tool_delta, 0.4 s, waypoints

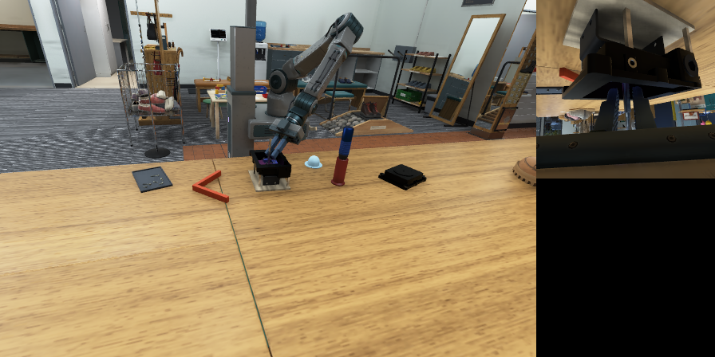R 33 363 860, -51 62 -60, 76 0 -65, 16. Base. Camera 458, 3 47 88, 100 -6 0

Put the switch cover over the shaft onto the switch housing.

R489513423493510477500 B500500500
